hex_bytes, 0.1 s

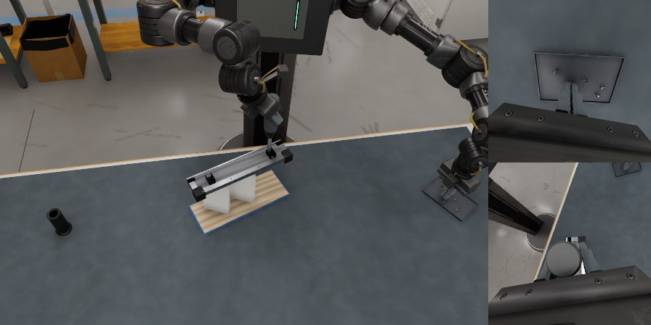R 78 759 759, 40 86 32, 63 -1 -78, 37. L 654 1080 725, 0 100 0, 48 0 -88, 2. Base. Camera 1099, 0 78 62, 100 -1 0

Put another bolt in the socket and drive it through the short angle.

8208077D4800800800C0A7C38007D28017C0880FFF800800800
